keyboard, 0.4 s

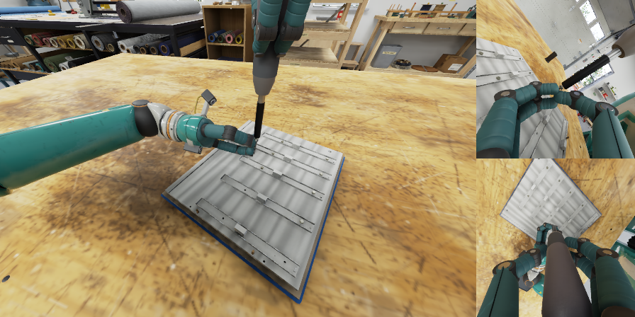R 31 29 221, -2 100 -5, 16 -5 -99, 21, tips 0 -18 143, 12 21 145, -12 18 146. L 34 183 216, 95 4 -31, -17 -76 -63, 0, tips 0 6 128, 12 -4 130, -12 -4 130. Base. Head 15 45. Camera 277, 0 71 71, 100 0 0

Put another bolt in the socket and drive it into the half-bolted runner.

R> a1 f1 x15
